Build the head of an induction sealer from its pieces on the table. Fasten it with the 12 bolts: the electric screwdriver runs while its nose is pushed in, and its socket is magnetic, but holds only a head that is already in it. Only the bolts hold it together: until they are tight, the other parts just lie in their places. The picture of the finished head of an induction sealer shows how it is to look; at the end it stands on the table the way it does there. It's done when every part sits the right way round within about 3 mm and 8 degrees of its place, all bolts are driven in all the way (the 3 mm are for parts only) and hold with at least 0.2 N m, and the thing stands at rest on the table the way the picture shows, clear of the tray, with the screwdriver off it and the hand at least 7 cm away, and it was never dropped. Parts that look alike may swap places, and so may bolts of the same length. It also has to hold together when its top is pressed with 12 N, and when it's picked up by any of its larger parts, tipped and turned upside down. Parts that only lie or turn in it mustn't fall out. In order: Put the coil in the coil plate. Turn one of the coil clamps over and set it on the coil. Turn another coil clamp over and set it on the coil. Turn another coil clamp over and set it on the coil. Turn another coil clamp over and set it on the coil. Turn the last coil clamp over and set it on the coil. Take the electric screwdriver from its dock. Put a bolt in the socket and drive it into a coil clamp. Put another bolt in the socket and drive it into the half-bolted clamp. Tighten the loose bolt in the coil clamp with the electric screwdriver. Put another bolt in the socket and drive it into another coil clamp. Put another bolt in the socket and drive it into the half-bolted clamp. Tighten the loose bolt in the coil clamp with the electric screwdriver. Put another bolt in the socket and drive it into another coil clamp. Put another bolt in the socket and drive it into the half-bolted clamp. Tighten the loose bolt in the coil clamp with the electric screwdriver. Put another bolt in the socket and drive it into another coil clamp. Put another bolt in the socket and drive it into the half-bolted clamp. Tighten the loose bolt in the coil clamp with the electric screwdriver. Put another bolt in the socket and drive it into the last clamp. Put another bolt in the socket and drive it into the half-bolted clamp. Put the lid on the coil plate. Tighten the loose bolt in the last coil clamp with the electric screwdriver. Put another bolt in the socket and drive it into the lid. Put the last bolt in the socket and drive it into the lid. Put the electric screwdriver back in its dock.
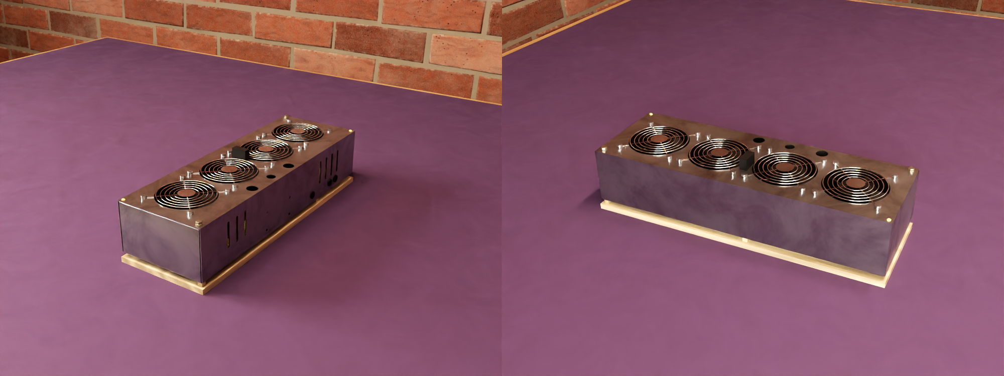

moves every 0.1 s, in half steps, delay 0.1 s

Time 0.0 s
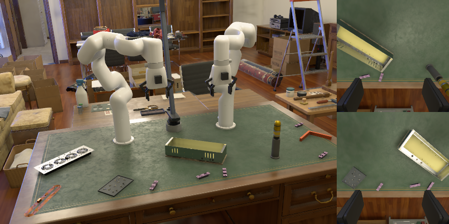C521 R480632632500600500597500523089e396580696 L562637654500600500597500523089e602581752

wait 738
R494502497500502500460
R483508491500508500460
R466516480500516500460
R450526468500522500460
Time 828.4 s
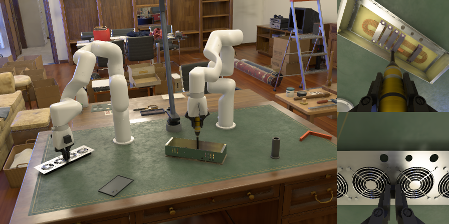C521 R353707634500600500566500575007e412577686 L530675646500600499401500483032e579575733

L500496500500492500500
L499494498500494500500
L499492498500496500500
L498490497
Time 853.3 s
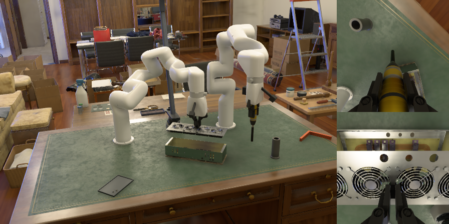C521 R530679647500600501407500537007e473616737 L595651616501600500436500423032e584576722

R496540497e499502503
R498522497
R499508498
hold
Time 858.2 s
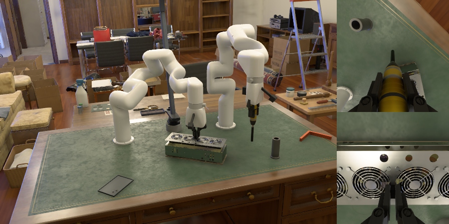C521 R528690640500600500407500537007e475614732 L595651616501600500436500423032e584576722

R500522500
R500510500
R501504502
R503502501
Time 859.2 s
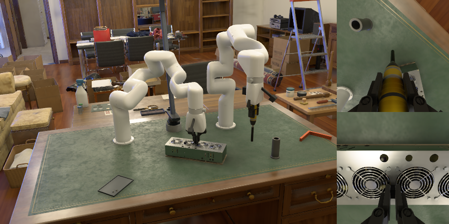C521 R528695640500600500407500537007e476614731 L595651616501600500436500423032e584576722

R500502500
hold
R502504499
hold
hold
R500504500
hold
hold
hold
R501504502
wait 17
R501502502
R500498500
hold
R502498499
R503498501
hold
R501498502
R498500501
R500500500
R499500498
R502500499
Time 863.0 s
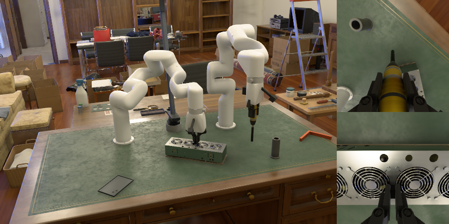C521 R528695640500600500407500537007e476614731 L595651616501600500436500423032e584576722

R503500501
R501500502
R500500500
R500502500
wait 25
R501498502
R501496502
hold
R503496501
R501498502
hold
R498498501
R497500499
R501500497
R503500498
R503500501
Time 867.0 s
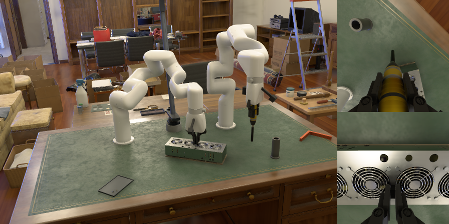C521 R528695640500600500407500537007e476614731 L595651616501600500436500423032e584576722

R502500503
R501500502
R500500500
R500502500
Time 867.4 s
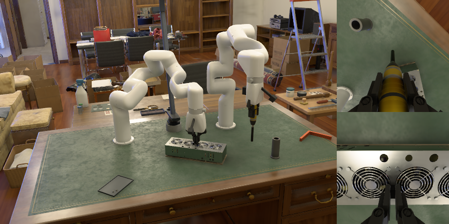C521 R528695640500600500407500537007e476614731 L595651616501600500436500423032e584576722

hold
R501502502
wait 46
R501504502500500500515
R501504502500500500511
hold
hold
hold
hold
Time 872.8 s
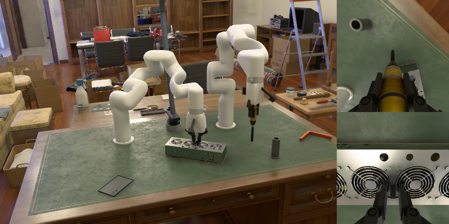C521 R528695641500600500407500537019e476614731 L595651616501600500436500423032e584576722

hold
hold
R499494498
R499482498
R493476492500500500492 L493498499500502500500
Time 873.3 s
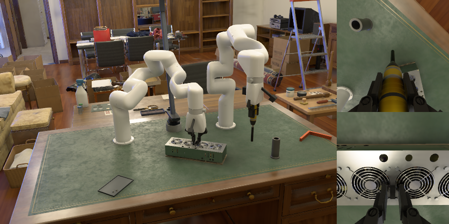C521 R527694640500600500407500537019e475613731 L595651616501600500436500423032e584576722

R479480482500498500500 L477498497500506500500
R455492465502498499500 L451496491500514500500
R432496449502496499500 L424498488500520500500
R415500438502496499500 L404498485500526500500
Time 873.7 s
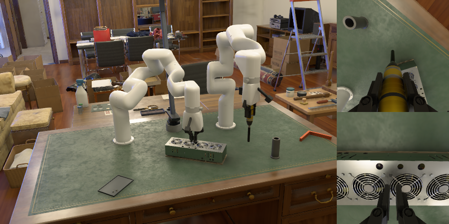C521 R519691634500600501406500535010e475610728 L587650615500600500430500429032e583576721

R410500434502494499500 L392500483500528500500
R411498431503494498500e511484455 L389498482498530501500
R409500427 L382500482498532501500
R407500428503496501500 L382502482500532500500
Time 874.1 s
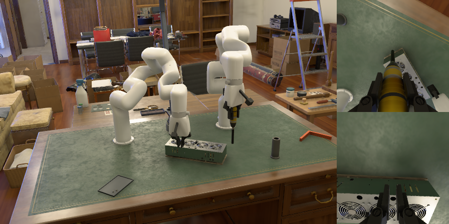C521 R501691620501600503405500532011e477607720 L564651611500600499417500445032e580577717

R408500430503494501500 L383500483500530500500
R409498432503494501500 L383498483500530500500
R412500433502494499500e508490433 L387496483498530501500
R413500432502496499500 L389498482500530500500
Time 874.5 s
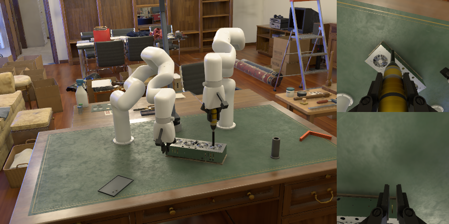C521 R483691606501600505404500528010e479603706 L541651608500600500407500464032e575580708

R410500429502496499500 L386498481498530501500
R410496429502494499500 L387502483500528500500
R412500433502494499500 L409506485500524500500
R408500430502496499500e490502414 L429512487500518500500
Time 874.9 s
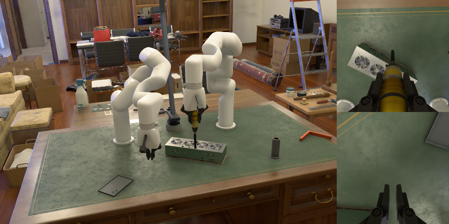C521 R465691591501600506403500524010e478601689 L519651604500600500401500483032e569585698

R409502432502496499500 L454518492498512501500
R412504433502494499500 L479516496498506501500
R407506433502494499500 L494508497
R410510434502494499500
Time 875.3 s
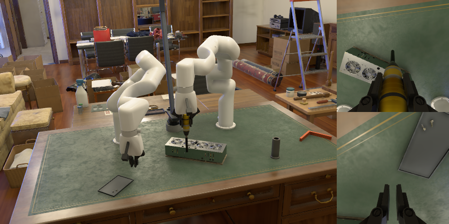C521 R445692577502600509402500521010e474603670 L513655603500600499401500489032e567587695

R414520433
R419530438500496500500
R437538449
R459542464500498500500
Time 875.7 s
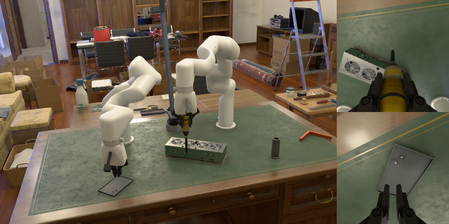C521 R430697565502599510402500517010e468608654 L513655603500600499401500489032e567587695

R480538481
R494526494
hold
R503504501
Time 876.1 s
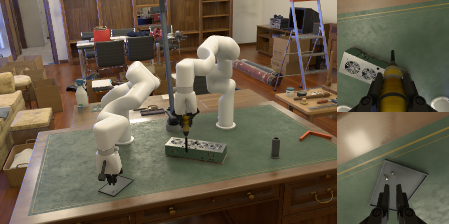C521 R427703562502599510401500517010e467611650 L513655603500600499401500489032e567587695

hold
hold
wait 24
R500502500503500498500
R500508500512502493500
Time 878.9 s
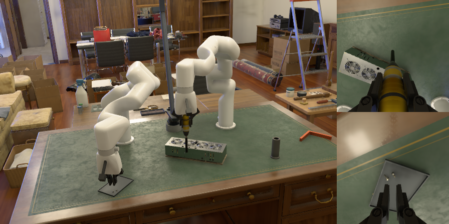C521 R427703562502599510402500517010e467611649 L513655603500600499401500489032e567587695

R498514501522502490500
R497520499532504487500
R498522501535504485500
R497524502532506487500
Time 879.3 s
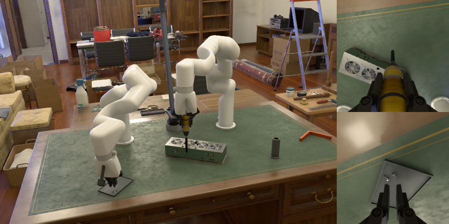C521 R427706562509596526402504520010e458617639 L513655603500600499401500489032e567587696

R497520499520504491500
R500518500
R499514498503500498500
R501510497
